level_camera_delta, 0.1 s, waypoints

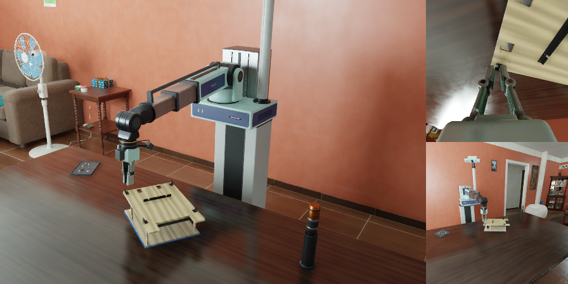R -300 661 1365, -4 100 -3, 70 1 -71, 11. Base. Camera 792, 1 35 94, 100 -3 0

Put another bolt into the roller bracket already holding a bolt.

R480495529491516490500 B500500500
